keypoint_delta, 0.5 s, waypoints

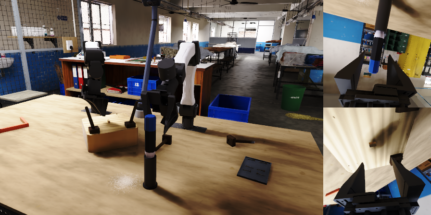R -263 328 945, -10 96 -27, 52 -18 -84, 74. L -15 282 659, -30 45 -84, 94 0 -34, 62. Camera 1220, 0 30 95, 100 -2 0

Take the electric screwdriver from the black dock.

R500500500 L497501490489499503513499494
